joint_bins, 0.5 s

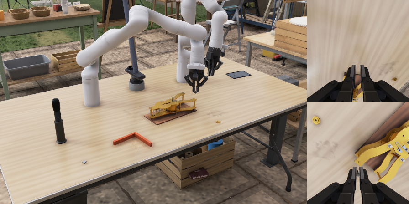R joints 29 55 -45 66 36 73 67, 452 118 137, -1 1 -100, -67 -74 0, 6. L joints 35 12 46 127 -25 46 -77, 364 298 169, 4 -16 -99, 97 26 0, 10. Camera 1775 -953 876, -77 47 -44, 52 85 -1

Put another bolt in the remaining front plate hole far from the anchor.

128 130 130 134 132 122 128 0 168 135 145 120 156 131 82 30
